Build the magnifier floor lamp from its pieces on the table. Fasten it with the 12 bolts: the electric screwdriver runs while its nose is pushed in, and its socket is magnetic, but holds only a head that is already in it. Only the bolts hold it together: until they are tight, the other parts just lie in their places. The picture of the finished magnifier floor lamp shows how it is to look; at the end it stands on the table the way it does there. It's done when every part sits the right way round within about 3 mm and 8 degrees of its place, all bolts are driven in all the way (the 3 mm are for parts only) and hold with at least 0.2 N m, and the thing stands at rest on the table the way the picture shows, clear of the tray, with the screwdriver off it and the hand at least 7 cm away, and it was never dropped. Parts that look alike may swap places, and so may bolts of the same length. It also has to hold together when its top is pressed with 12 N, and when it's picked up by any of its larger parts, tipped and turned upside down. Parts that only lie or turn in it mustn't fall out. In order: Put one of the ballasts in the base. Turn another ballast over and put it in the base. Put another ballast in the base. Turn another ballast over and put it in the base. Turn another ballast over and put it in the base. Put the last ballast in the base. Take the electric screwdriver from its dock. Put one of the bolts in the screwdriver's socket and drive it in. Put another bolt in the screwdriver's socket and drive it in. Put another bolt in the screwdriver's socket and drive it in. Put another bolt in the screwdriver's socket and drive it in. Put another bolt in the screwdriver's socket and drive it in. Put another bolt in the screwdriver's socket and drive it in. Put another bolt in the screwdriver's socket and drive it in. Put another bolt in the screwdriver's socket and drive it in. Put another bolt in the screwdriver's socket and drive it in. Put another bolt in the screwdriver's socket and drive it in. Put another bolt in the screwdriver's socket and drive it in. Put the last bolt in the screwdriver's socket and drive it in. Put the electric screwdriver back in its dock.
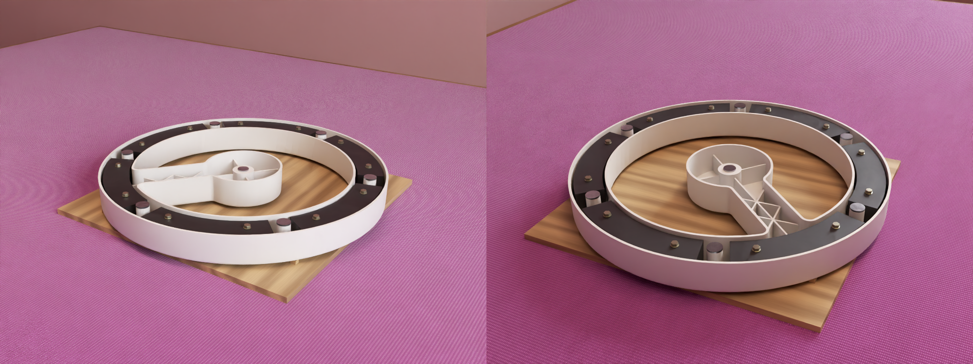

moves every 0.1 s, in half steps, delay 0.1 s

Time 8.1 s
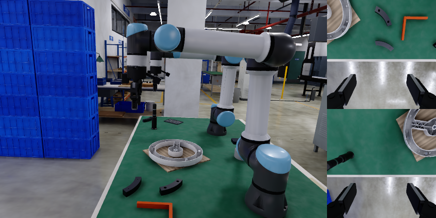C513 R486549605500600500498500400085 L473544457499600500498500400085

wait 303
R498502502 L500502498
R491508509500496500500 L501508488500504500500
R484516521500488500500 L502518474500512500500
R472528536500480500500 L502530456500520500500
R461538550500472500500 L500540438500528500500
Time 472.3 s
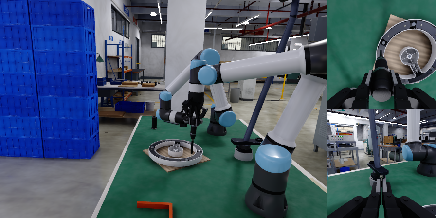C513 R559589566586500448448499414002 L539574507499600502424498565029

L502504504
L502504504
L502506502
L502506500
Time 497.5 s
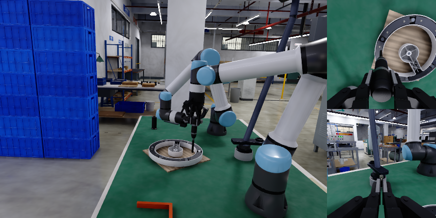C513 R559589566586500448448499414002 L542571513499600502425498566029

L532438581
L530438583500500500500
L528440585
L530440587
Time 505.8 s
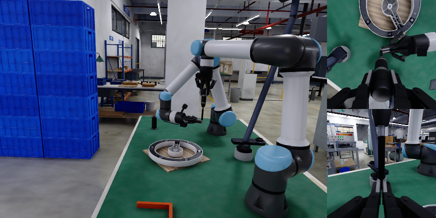C513 R559589566586500448448500414002 L561545565499600502424498566029

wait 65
R500500500500500500514
R500500500500500500503
R496500502
R489502507502502500500 L502498498
R482504518506504501500 L505498490
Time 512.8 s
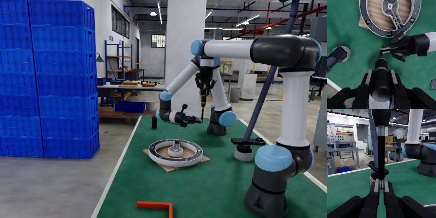C513 R558589566586500448448500414008 L561545565499600502424499566029

R477506534514510503500 L506502478
R475510556522516506500 L502512462
R480516580529522507500 L496524441
R487520595535526507500 L489536423
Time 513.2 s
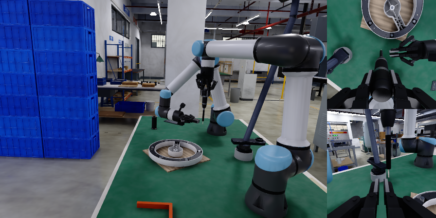C513 R553591576580509441440508420008 L562547559500600502424498566029

R490520602539528508500 L480546414
R488520605541528510500 L472552411
R486524607541526510500 L471552409
R486528607541526508500 L472552413
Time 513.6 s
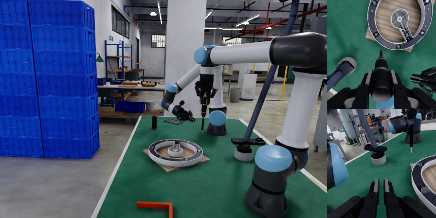C513 R550596598564531430423524440008 L557558540500600502424498566029

R486528605541526508500 L475554421
R486526607541526508500 L480554436
R484528607541526510500 L486546458
R484528607541526510500 L490536475
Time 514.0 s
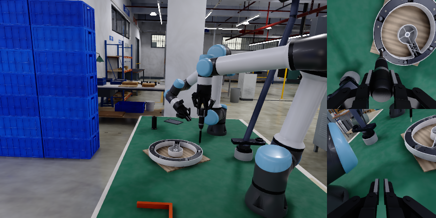C513 R547602622547554431412534467008 L552570524500600502424498565029

R484526605543526508500 L495524487
R484524603543526508500 L498510498
R486524605541528508500 L500502500
R485526609541528508500
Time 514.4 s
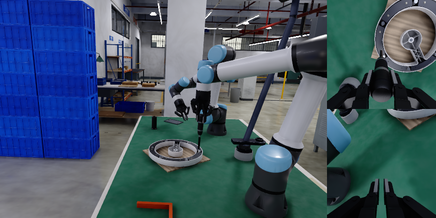C513 R544607645529576442406534497008 L551575522499600502424498566029

R482526607541528508500
R481524609543528508500
R487522611543528508500
R489522611543528508500
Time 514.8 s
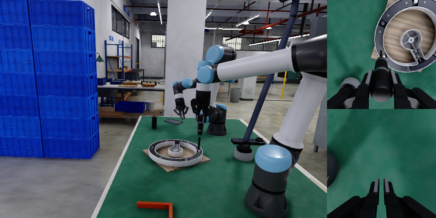C513 R541613668514591462407526527008 L551575522499600502424498566029

R487522609543528508500
R487524597541526508500
R489530577537524508500
R491534555529518507500
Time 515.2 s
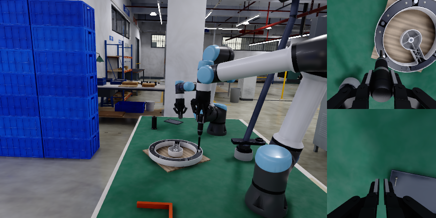C513 R538618690504599488414510550008 L551575522499600502424498566029

R493530529520512506500
R495522512514506503500
hold
hold
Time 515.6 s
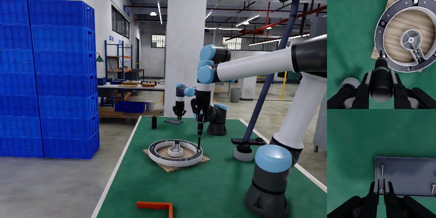C513 R537623696501600500418501558008 L551575522499600502424498566029

R500500500
hold
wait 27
R498500500 L500500500
R496502498500502500500 L502502500
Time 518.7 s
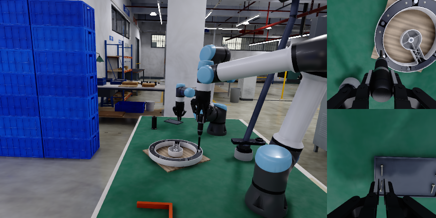C513 R537623696500600501418500558008 L551575522499600502424498566029

R494504495
R494506495 L502502502
R492506495 L502504502
R490506495 L502506500
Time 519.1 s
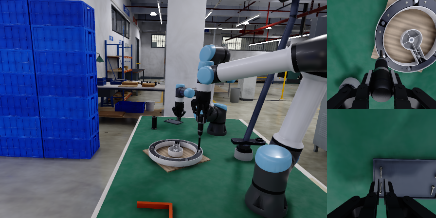C513 R536624695501600501419500558008 L551575522499600502424498566029

R490506495 L502506500
R492506495 L500506500
R492506495 L500506500
R492506495
